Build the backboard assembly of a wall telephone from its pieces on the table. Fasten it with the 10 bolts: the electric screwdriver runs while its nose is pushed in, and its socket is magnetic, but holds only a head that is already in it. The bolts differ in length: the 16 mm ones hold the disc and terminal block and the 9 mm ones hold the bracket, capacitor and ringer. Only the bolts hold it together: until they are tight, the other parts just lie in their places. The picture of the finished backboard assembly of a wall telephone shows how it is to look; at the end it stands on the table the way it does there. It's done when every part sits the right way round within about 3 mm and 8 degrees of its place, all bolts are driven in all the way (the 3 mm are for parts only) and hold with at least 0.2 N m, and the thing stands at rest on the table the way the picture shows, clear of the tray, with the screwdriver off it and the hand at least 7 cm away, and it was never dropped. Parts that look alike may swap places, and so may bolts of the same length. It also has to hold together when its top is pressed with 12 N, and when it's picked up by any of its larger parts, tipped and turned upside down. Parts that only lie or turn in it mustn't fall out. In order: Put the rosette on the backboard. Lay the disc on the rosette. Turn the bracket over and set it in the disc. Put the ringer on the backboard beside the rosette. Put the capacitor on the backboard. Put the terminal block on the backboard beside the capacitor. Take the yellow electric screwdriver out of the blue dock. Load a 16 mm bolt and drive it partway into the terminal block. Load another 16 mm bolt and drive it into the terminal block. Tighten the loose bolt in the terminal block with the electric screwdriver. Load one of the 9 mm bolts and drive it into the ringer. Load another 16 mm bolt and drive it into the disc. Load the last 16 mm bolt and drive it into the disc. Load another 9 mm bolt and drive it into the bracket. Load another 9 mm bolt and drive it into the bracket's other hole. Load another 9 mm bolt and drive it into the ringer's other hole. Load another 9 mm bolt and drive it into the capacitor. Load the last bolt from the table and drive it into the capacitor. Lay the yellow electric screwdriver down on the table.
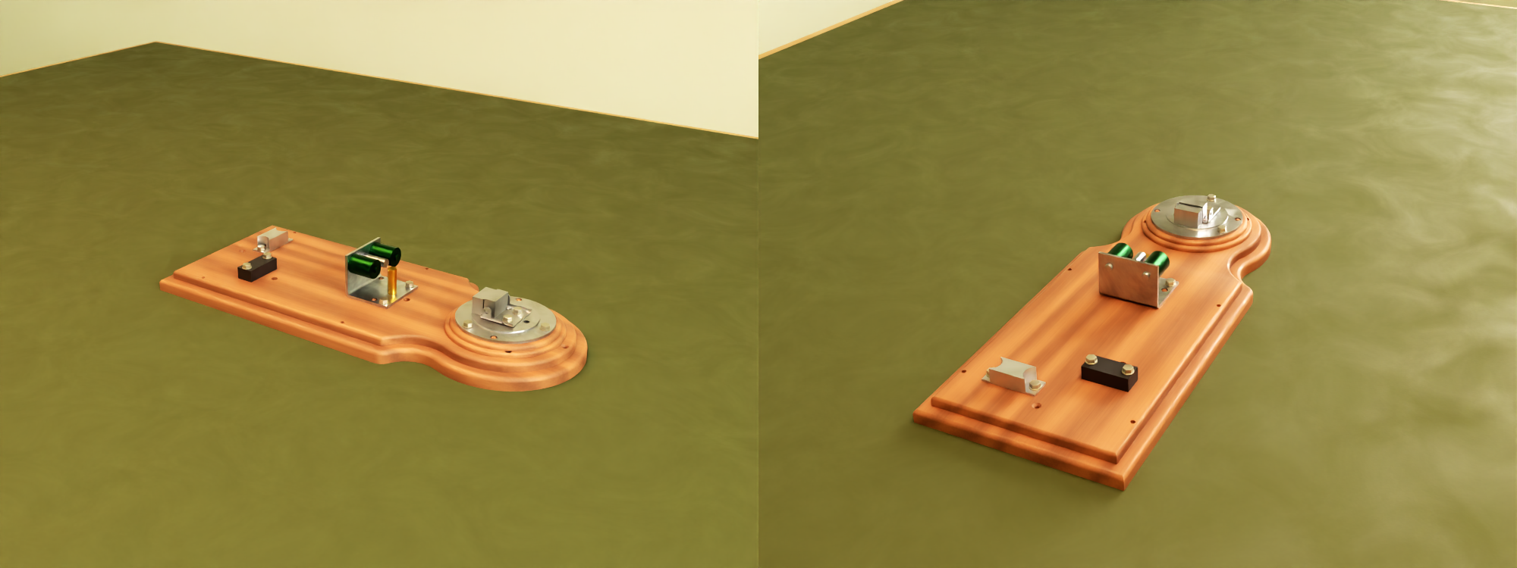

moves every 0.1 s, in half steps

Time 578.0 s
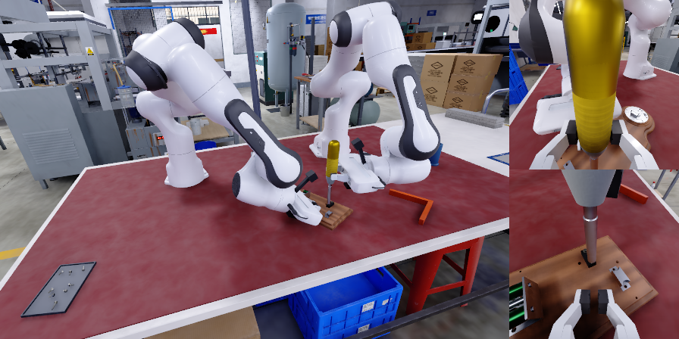C526 R543621425585547524527500404009e442503433 L551593429400499499499500600034e588491487

hold
hold
hold
L498504500
hold
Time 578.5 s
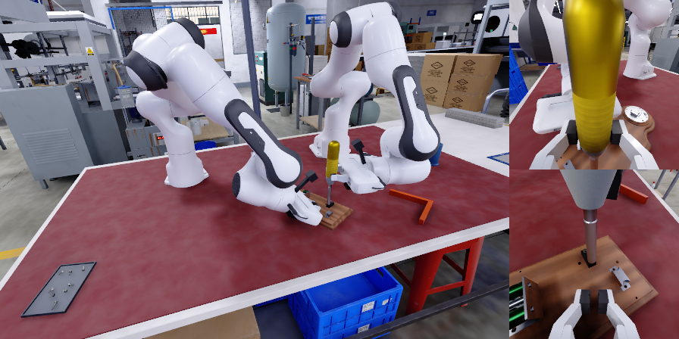C526 R543621425585547524527500404009e442503433 L551593429400499499499500600034e588491487

hold
L500504500
hold
hold
hold
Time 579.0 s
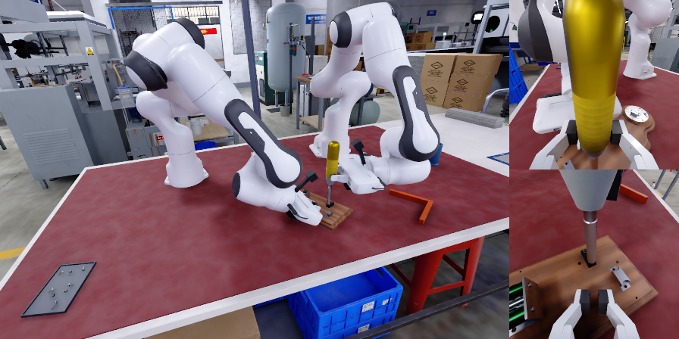C526 R543621425585547524527500404009e442503433 L551594429400499499499500600034e588491487

hold
hold
hold
hold
hold
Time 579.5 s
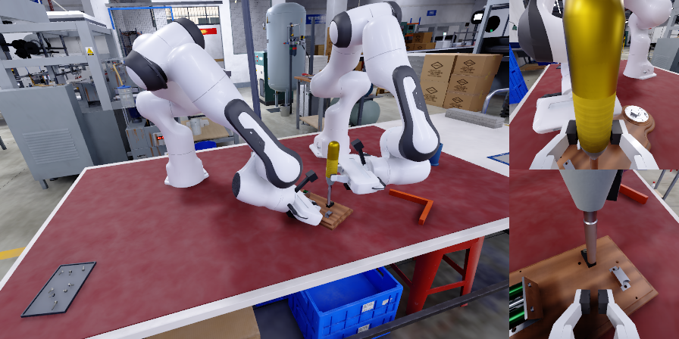C526 R543621425585547524527500404009e442503433 L551594429400499499499500600034e588491487

hold
hold
hold
hold
hold
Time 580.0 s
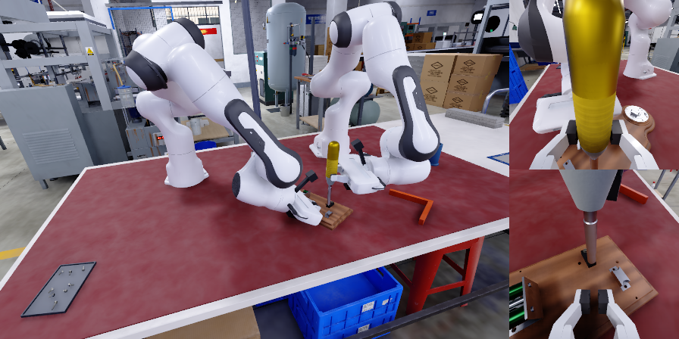C526 R543621425585547524527500404009e442503433 L551594429400499499499500600034e588491487

hold
hold
hold
hold
hold
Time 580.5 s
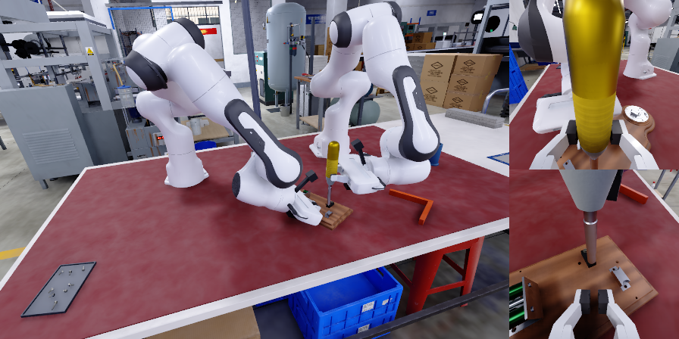C526 R543621425585547524527500404009e442503433 L551594429400499499499500600034e588491487

hold
hold
hold
hold
hold
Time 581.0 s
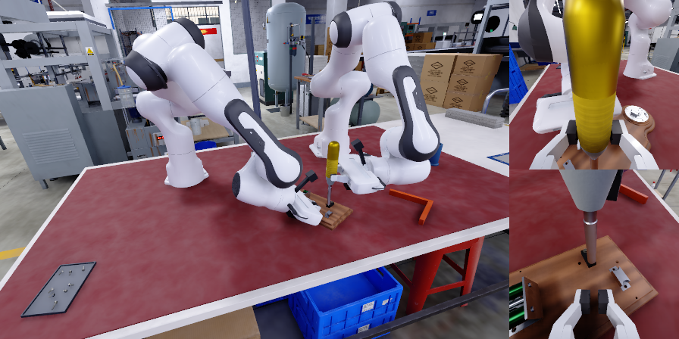C526 R543621425585547524527500404009e442503433 L551594429400499499499500600034e588491487

hold
hold
hold
hold
hold
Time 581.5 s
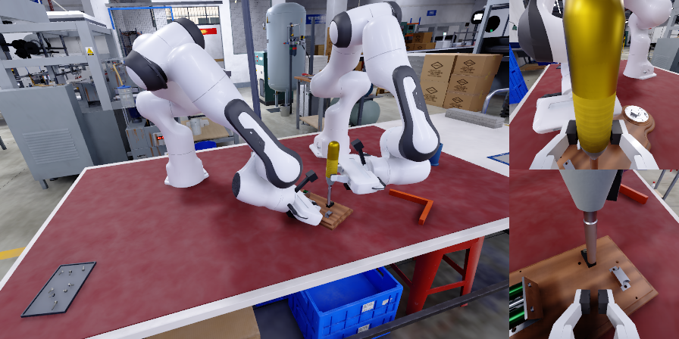C526 R543621425585547524527500404009e442503433 L551594429400499499499500600034e588491487

hold
hold
hold
hold
hold
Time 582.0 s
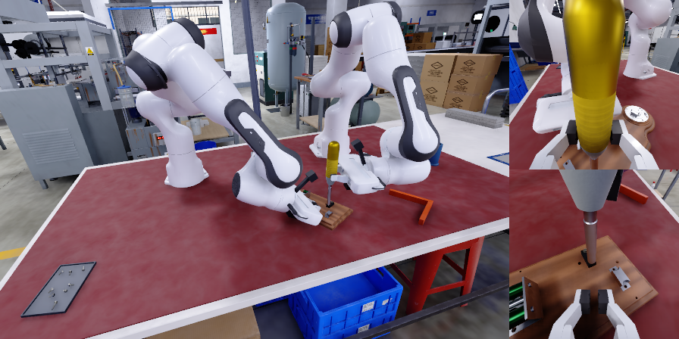C526 R543621425585547524527500404009e442503433 L551594429400499499499500600034e588491487

hold
hold
hold
R500500500500500502500
R498500500498500506500
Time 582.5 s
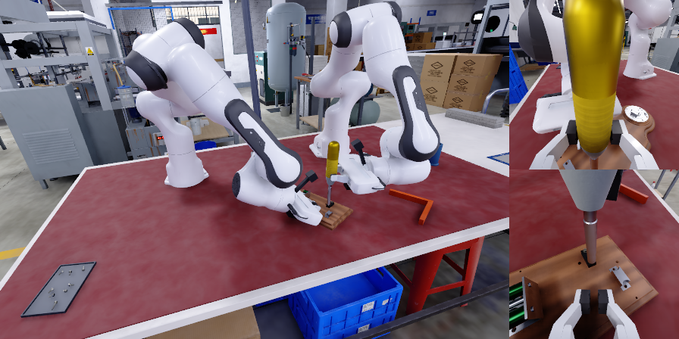C526 R543622425585547524527500404009e442503433 L551594429400499499499500600034e588491487

R498500500497500510500
R498502502497500514500 L500504500
R498504502497500514500
R498502500497500510500
R498502500 L500504500
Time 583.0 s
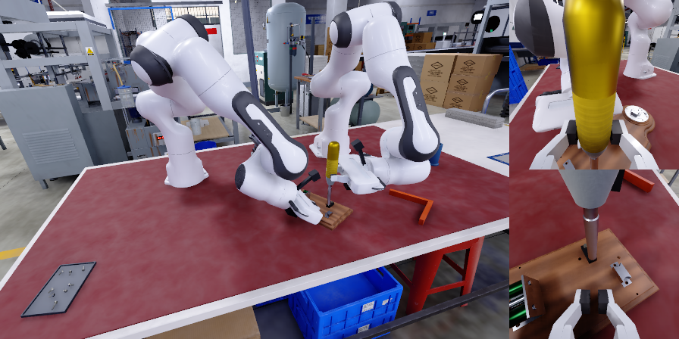C526 R542622425580556523527500404009e445500436 L551594429400499499499500600034e588491487

R500502502500500502500
R500504500
L500504500
R500502500
R500502500
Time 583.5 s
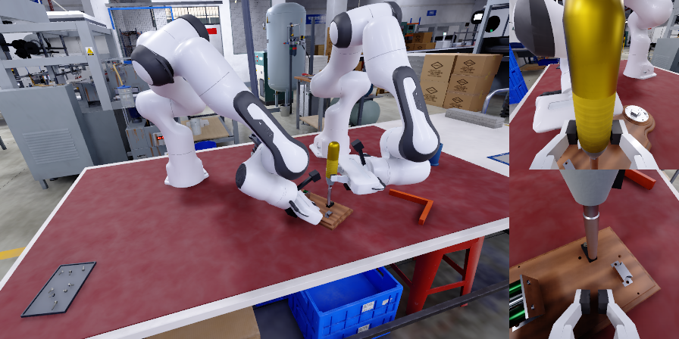C526 R542623425579557523527500404009e445500436 L551594429400499499499500600034e588491487

L500504500
hold
hold
R500502500 L500504498
hold
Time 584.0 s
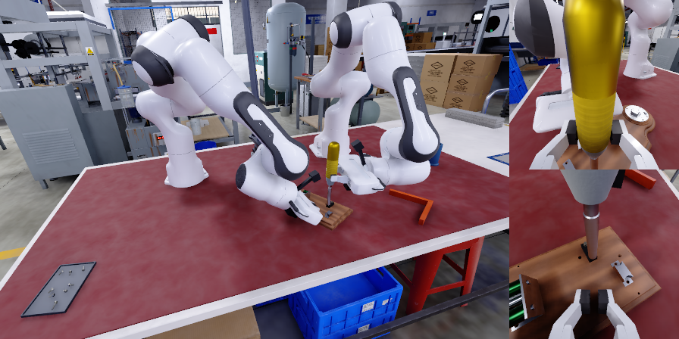C526 R542623425579557523527500404009e445501436 L551594429400499499499500600034e588491486

L500504500
hold
hold
R500502500
L500504500
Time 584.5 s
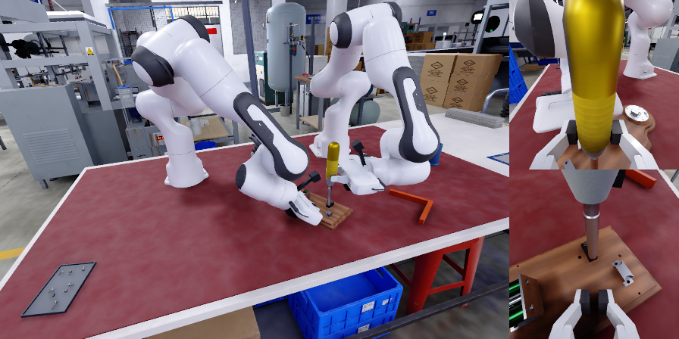C526 R542623425579557523527500404009e445501436 L551594429400499499499500600034e588492486

hold
L500506498
hold
L500504500
hold
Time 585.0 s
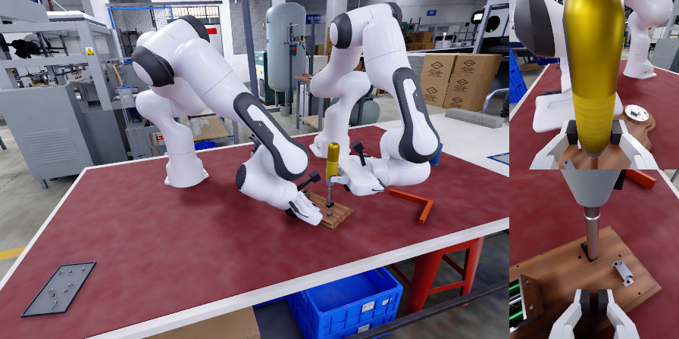C526 R542623425579557523527500404009e445501436 L551595429400499499499500600034e588492486

hold
L500504498
hold
hold
L500504500
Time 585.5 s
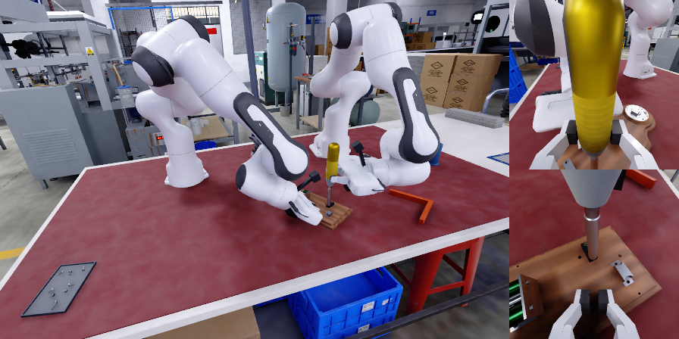C526 R542623425579557523527500404009e445501436 L551595429400499499499500600034e588492486

hold
hold
hold
hold
hold
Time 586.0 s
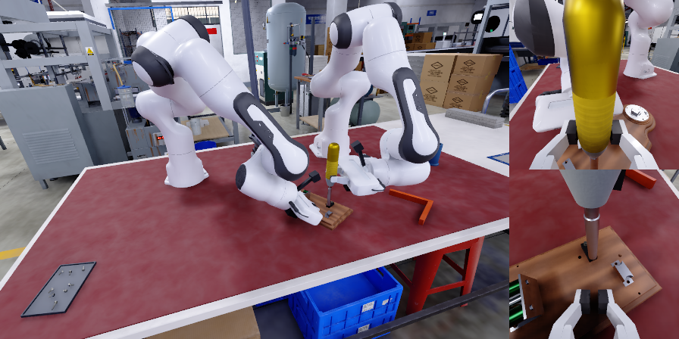C526 R542623425579557523527500404009e445501436 L551595429400499499499500600034e588492486

hold
hold
L500504500
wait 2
L500506500
hold
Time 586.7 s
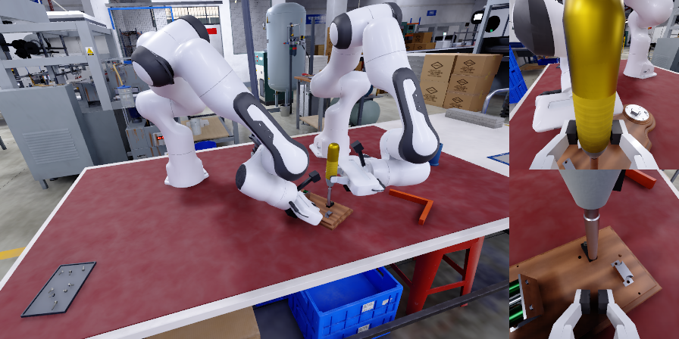C526 R542623425579557523527500404009e445501436 L551595429400499499499500600034e588492486

L502504500
hold
hold
hold
hold
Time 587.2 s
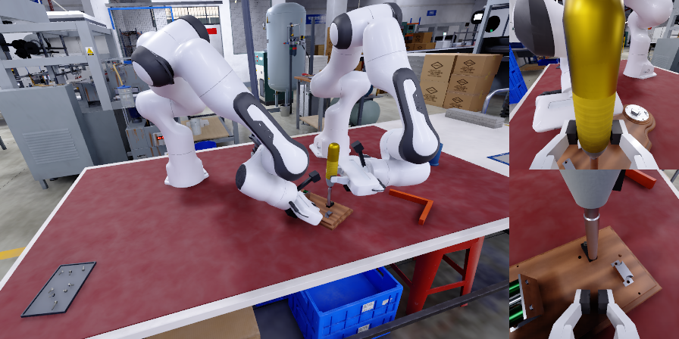C526 R542623425579557523527500404009e445501436 L552595429400499499499500600034e588492486

hold
hold
hold
hold
hold
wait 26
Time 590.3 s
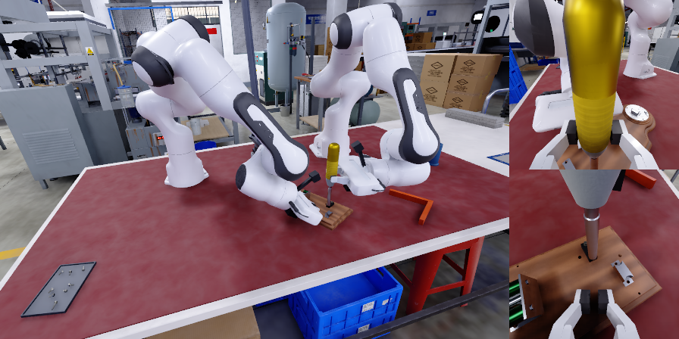C526 R542623425579557523527500404009e445501436 L552595429400499499499500600034e588492486

hold
hold
hold
hold
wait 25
L500502500
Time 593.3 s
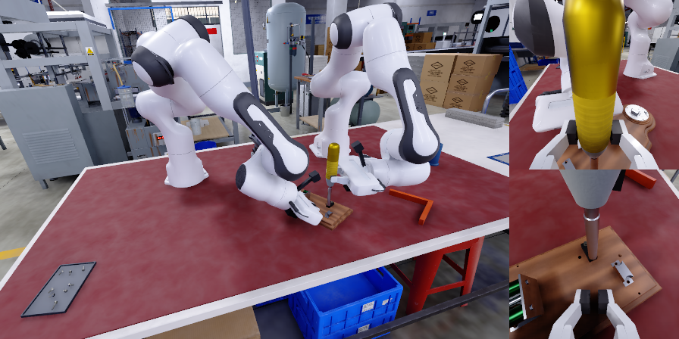C526 R542623425579557523527500404009e445501436 L552595429400499499499500600034e588492486

L500500500
L500494500
L500490500
L500486500
R498500500 L500480500
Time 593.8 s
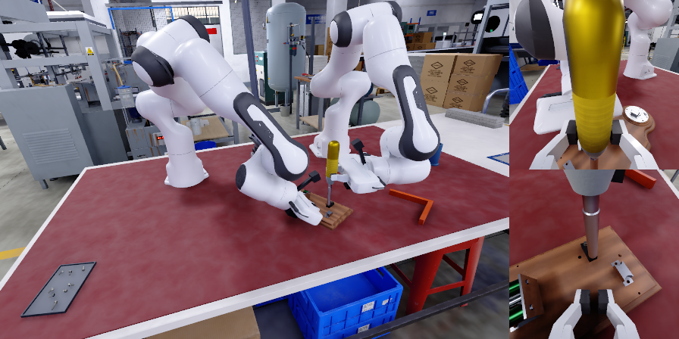C526 R542623425579557523527500404009e445501436 L551593429400499499499501600034e588491487

R494496498 L500486500
R486490493498500502500 L500492500
R469484488494498502500
R451482485492494502500e471470512
R428486476486490505500
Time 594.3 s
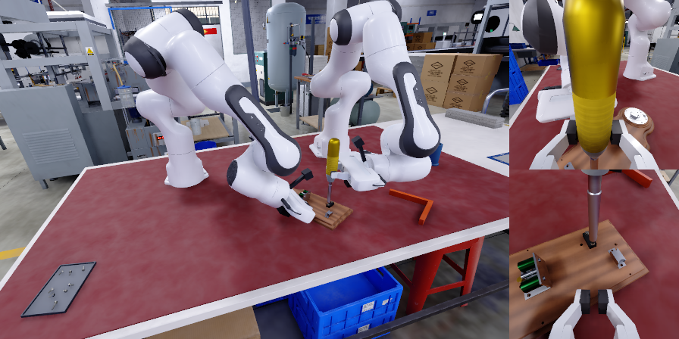C526 R534620422577560522530496405009e442496438 L551591429400499499499500600034e588489488

R410492471480486509500
R400498470479484511500
R396502468477484511500
R396502468477482511500
R396502466477480511500
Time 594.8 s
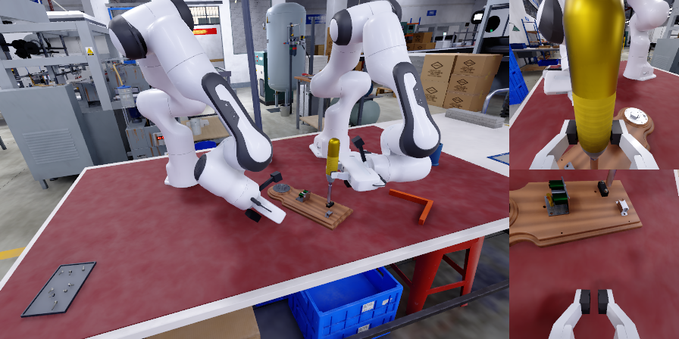C526 R508619414568571519545480413009e433487444 L551591429400499499499500600034e588489488

R402502466479480511500
R404504468481482511500
R404504468481482513500
R398506468481480513500
R396502466481478513500
